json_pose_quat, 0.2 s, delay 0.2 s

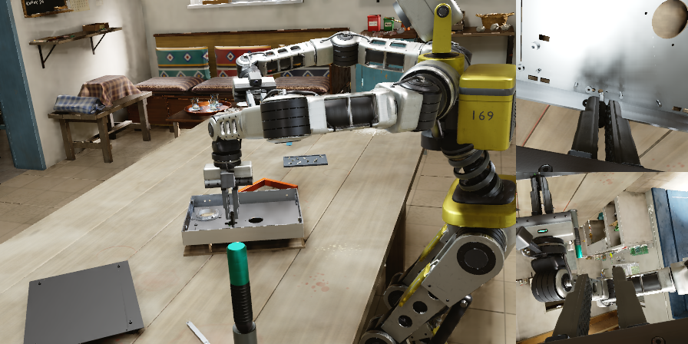R 466 106 293, -54 75 -38, -80 -60 -6, 22. L 455 313 94, -4 7 -100, -89 -45 0, 8. Base. Camera -192 1366 647, 45 -83 -34, -89 -45 -7
{"right": {"position": [0.466, 0.106, 0.293], "rotation": [0.269, -0.750, 0.356, 0.488], "gripper": 0.022}, "left": {"position": [0.455, 0.313, 0.094], "rotation": [0.021, -0.852, 0.522, 0.035], "gripper": 0.008}, "base": [0.000, 0.000, 0.000]}

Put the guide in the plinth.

{"right": {"position": [0.466, 0.106, 0.294]}, "left": {"position": [0.454, 0.315, 0.085], "rotation": [0.020, -0.853, 0.521, 0.034], "gripper": 0.000}}
